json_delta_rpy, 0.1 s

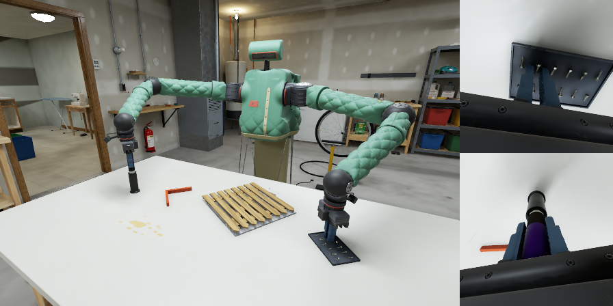R 871 -388 152, 0 1 -100, -56 -83 -1, 29. L 790 526 15, 0 0 -100, 80 60 0, 11. Base. Camera 1536 539 539, -83 -46 -31, -48 88 0

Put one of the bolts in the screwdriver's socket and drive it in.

{"right": {"position": {"x": 0.6, "y": 0.5, "z": 6.2}, "grip": 0.18}}
